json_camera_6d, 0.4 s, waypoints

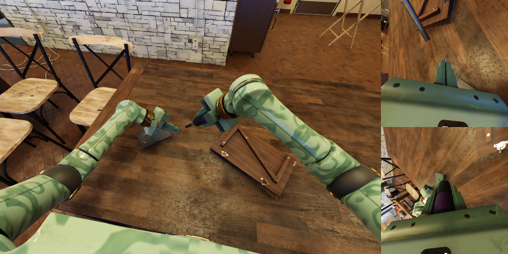R 43 -28 529, -41 18 89, 56 82 9, 33. L -67 11 698, 75 32 58, -52 83 21, 2. Base. Camera 1393, 0 -61 -79
{"right": {"position": [0.043, -0.028, 0.529], "rotation": [0.719, -0.538, 0.440, 0.562, 0.823, 0.087], "gripper": 0.033}, "left": {"position": [-0.067, 0.011, 0.698], "rotation": [0.410, 0.462, -0.787, -0.521, 0.827, 0.214], "gripper": 0.002}, "base": [0.000, 0.000, 0.000]}

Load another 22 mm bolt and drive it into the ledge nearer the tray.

{"right": {"position": [0.043, -0.028, 0.528], "rotation": [0.719, -0.538, 0.439, 0.562, 0.823, 0.089], "gripper": 0.022}, "left": {"position": [-0.045, 0.004, 0.694], "rotation": [0.498, -0.002, -0.867, -0.196, 0.974, -0.115], "gripper": 0.000}, "base": [0.000, 0.000, 0.000]}
